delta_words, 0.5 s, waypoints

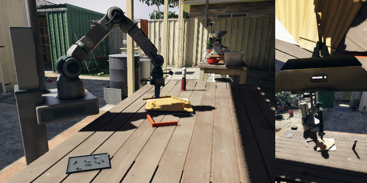R 119 370 1283, -1 100 0, 31 0 -95, 9. Base. Camera 451, 0 25 97, 100 1 0

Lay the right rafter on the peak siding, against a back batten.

R right 11 up 1 away 112 ccw 17 close 9 B500500500
